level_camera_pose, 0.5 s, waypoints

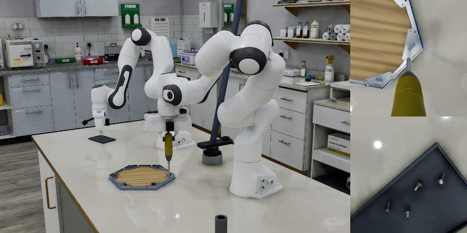R -454 662 2395, 0 100 0, -9 0 100, 8. L -38 509 1731, -1 100 0, 98 1 18, 34. Camera 707, 0 23 97, 100 2 0
R387665849500600500491500600008 L491627683499600500598501518034

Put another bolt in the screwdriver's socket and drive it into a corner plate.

R387667849500600500492500600009 L490626683500600499598501519027
